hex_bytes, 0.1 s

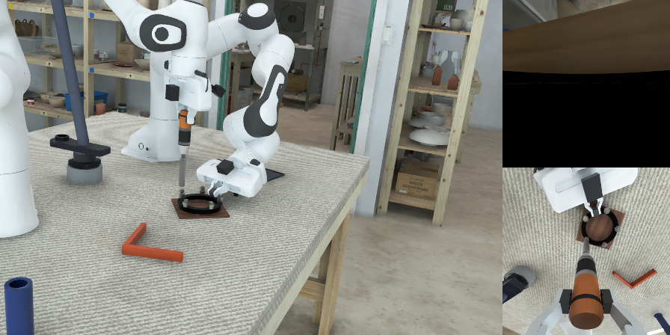R -145 283 1338, 0 100 0, 55 1 -83, 32. L -59 492 1366, -55 41 -73, 80 0 -60, 0. Camera 528, 3 29 96, 100 -9 0

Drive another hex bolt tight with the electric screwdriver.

800800800800800800FBE800800800800800800FFF
